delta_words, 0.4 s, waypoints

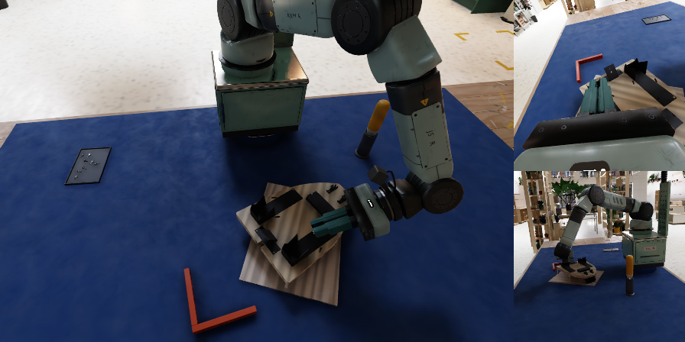R 132 489 275, -91 39 -16, -17 0 98, 6. Camera 633, 1 75 66, 100 -2 0

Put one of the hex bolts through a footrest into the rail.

R right 52 down 45 away 20 tipnear 1 ccw 4 tipleft 5 close 6
